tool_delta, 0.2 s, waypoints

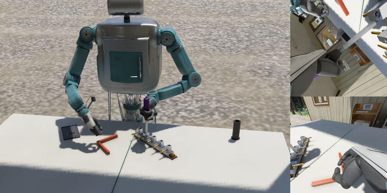R -258 1004 1643, 61 76 21, 10 19 -98, 2, tips 18 35 106, 18 59 108, 6 43 74. L 23 884 1591, 45 2 -89, 88 11 45, 0, tips 35 -64 103, 20 -37 68, 5 -37 67. Base. Camera 1841, -1 43 90, 100 2 0

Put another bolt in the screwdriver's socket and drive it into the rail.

R500500500500500500499t500500500i500500500m500500500 L507501499500502499500t499498499i501492489m500490491 B499500500
